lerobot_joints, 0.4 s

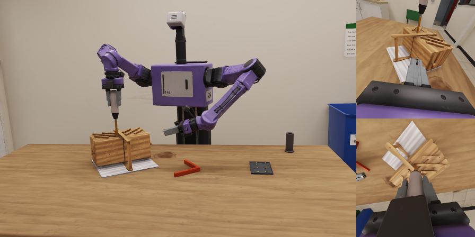R joints 128 25 55 80 -23 -99 57, 560 -141 1068, 1 0 -100, 26 -97 0, 35. L joints 114 52 32 109 52 -39 48, 495 100 925, 24 -93 -28, -97 -26 0, 2. Torso joints 730. Base. Camera 1859 765 1324, -89 -39 -21, -40 92 -4
{"right_j1.pos": 128.4, "right_j2.pos": 24.7, "right_j3.pos": 55.2, "right_j4.pos": 79.6, "right_j5.pos": -22.7, "right_j6.pos": -99.1, "right_j7.pos": 57.1, "right_grip.pos": 38, "left_j1.pos": 114.2, "left_j2.pos": 52.0, "left_j3.pos": 32.0, "left_j4.pos": 109.4, "left_j5.pos": 52.0, "left_j6.pos": -38.9, "left_j7.pos": 48.0, "left_grip.pos": 2, "t1.pos": 729.8, "forward.pos": 0.0, "left.pos": 0.0, "turn_left.pos": 0.0}

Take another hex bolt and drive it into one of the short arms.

{"right_j1.pos": 128.0, "right_j2.pos": 24.7, "right_j3.pos": 55.1, "right_j4.pos": 79.8, "right_j5.pos": -23.0, "right_j6.pos": -98.6, "right_j7.pos": 57.0, "right_grip.pos": 1, "left_j1.pos": 104.2, "left_j2.pos": 50.1, "left_j3.pos": 42.6, "left_j4.pos": 107.1, "left_j5.pos": 59.3, "left_j6.pos": -39.7, "left_j7.pos": 41.3, "left_grip.pos": 0, "t1.pos": 729.6, "forward.pos": 0.0, "left.pos": 0.0, "turn_left.pos": 0.0}
